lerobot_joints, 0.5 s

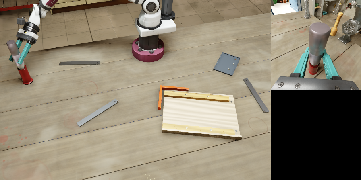R joints 101 58 72 66 58 46, 66 -628 903, 66 -55 -51, -64 -77 0, 36. Camera 1045 -352 1668, -65 18 -74, 26 97 0
{"j1.pos": 100.7, "j2.pos": 57.8, "j3.pos": 72.4, "j4.pos": 65.7, "j5.pos": 58.1, "j6.pos": 45.6, "grip.pos": 45}

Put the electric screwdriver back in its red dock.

{"j1.pos": 100.7, "j2.pos": 58.1, "j3.pos": 72.4, "j4.pos": 65.8, "j5.pos": 58.1, "j6.pos": 45.5, "grip.pos": 75}
